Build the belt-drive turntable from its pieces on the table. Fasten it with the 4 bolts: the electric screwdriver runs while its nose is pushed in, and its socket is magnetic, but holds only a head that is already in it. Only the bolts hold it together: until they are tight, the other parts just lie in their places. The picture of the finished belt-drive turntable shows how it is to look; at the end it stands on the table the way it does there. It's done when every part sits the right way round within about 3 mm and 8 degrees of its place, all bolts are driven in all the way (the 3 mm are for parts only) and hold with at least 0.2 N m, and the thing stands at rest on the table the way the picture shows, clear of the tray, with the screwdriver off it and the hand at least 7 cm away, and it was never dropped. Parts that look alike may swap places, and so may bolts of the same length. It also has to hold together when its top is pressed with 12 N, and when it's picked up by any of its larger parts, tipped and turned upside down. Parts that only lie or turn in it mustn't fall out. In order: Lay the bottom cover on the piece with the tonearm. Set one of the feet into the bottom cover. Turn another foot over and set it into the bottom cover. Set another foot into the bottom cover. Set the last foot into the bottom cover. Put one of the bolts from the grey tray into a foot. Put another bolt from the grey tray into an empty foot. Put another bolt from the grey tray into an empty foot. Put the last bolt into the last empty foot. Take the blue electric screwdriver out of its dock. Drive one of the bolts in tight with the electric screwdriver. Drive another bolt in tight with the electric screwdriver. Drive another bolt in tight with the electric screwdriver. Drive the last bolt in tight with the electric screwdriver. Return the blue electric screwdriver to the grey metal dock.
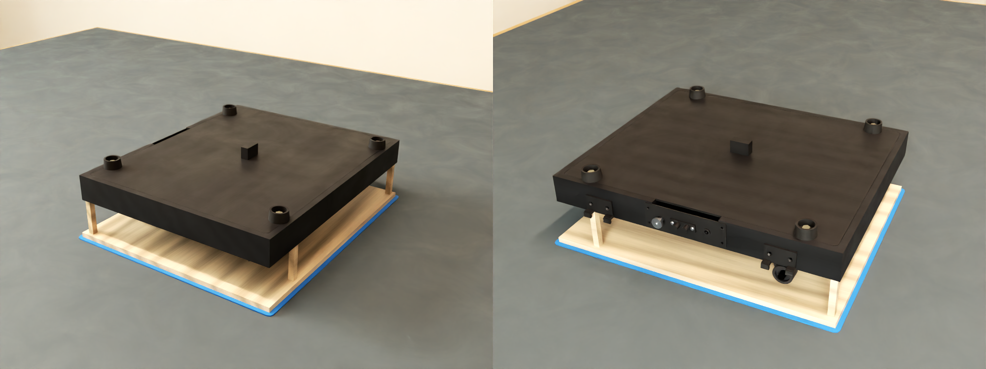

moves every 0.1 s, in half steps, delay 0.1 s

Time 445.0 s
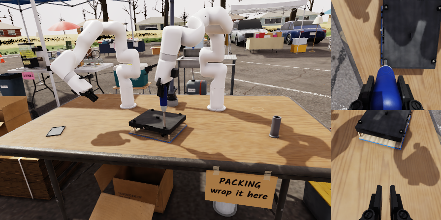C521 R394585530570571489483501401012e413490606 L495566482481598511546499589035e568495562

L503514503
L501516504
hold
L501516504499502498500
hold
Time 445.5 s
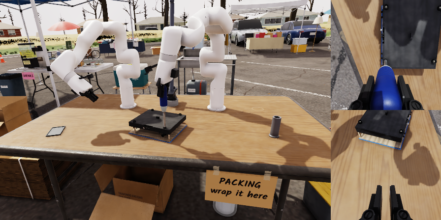C521 R394585530570571489483501401012e413490606 L495567482481598510546500589035e569494562

hold
hold
L502516501
hold
hold
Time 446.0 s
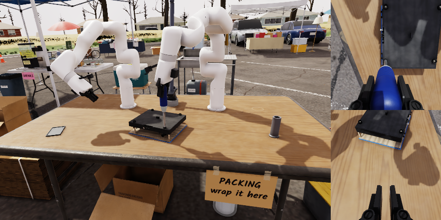C521 R394585530570571489483501401012e413490606 L495567483481598510547500588035e569494562

hold
L502516501
hold
hold
L502516501
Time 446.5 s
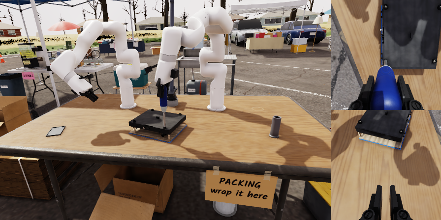C521 R394585530570571489483501401012e413490606 L495567482481598510547500588035e569494562

hold
hold
L502516501
hold
hold
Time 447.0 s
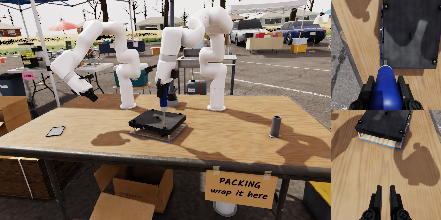C521 R394585530570571489483501401012e413490606 L495567482481598510547500588035e569494562

hold
hold
hold
hold
hold
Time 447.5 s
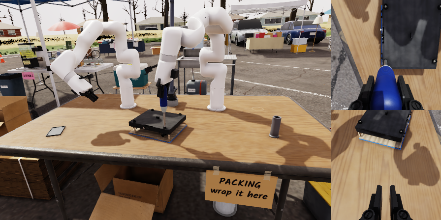C521 R394585530570571489483501401012e413490606 L495567482481598510547500588035e569494562

hold
hold
hold
hold
hold
